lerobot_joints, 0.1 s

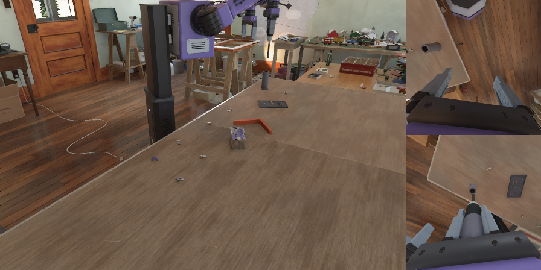R joints 116 0 68 56 -23 -107 -80, 566 27 341, 0 -1 -100, -27 -96 1, 34. L joints 139 28 30 89 -21 -80 55, 551 239 291, -1 0 -100, -8 100 0, 94. Torso joints 773. Base. Camera -437 -1389 524, 34 83 -45, 92 -38 0
{"right_j1.pos": 116.0, "right_j2.pos": -0.3, "right_j3.pos": 68.0, "right_j4.pos": 56.4, "right_j5.pos": -22.7, "right_j6.pos": -106.7, "right_j7.pos": -79.6, "right_grip.pos": 37, "left_j1.pos": 138.7, "left_j2.pos": 28.1, "left_j3.pos": 29.9, "left_j4.pos": 89.1, "left_j5.pos": -20.6, "left_j6.pos": -79.9, "left_j7.pos": 55.3, "left_grip.pos": 100, "t1.pos": 773.0, "forward.pos": 0.0, "left.pos": 0.0, "turn_left.pos": 0.0}

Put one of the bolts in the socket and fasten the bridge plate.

{"right_j1.pos": 116.4, "right_j2.pos": 3.8, "right_j3.pos": 68.7, "right_j4.pos": 60.3, "right_j5.pos": -24.1, "right_j6.pos": -106.3, "right_j7.pos": -77.9, "right_grip.pos": 26, "left_j1.pos": 137.1, "left_j2.pos": 25.6, "left_j3.pos": 31.7, "left_j4.pos": 87.0, "left_j5.pos": -19.5, "left_j6.pos": -80.5, "left_j7.pos": 54.8, "left_grip.pos": 100, "t1.pos": 772.2, "forward.pos": 0.0, "left.pos": 0.0, "turn_left.pos": -2.2}
